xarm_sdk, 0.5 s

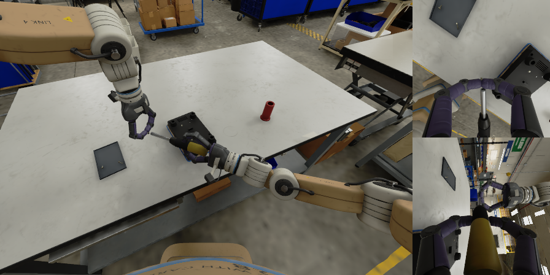R 421 75 156, 40 92 4, 6 -7 100, 23, tips 0 -21 129, 0 18 131. L 467 198 150, 0 0 -100, 93 -37 0, 0, tips 0 7 129, 0 -6 129. Base. Head 0 50. Camera 102 0 568, 64 0 -77, 0 -100 0
right.set_servo_cartesian([420.7, 75.1, 156.1, 87.8, -4.8, 156.5])
right.set_gripper_position(152)
right.move_thumb(0.0, -21.0, 129.2)
right.move_index(0.0, 18.1, 130.6)
left.set_servo_cartesian([466.7, 197.5, 149.7, -179.7, -0.1, 68.3])
left.set_gripper_position(0)
left.move_thumb(0.0, 7.0, 129.0)
left.move_index(0.0, -6.2, 129.5)
base.move(0.0, 0.0, 0.0)
head.move(0.1, 50.0)

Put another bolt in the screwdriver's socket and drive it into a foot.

right.set_servo_cartesian([420.7, 75.1, 156.6, 87.8, -4.8, 156.5])
right.set_gripper_position(53)
right.move_thumb(0.0, -1.1, 115.4)
right.move_index(0.0, -9.9, 111.7)
left.set_servo_cartesian([465.8, 187.9, 149.0, -179.7, -0.1, 68.3])
left.set_gripper_position(2)
left.move_thumb(0.0, -0.1, 126.0)
left.move_index(0.0, 12.8, 110.5)
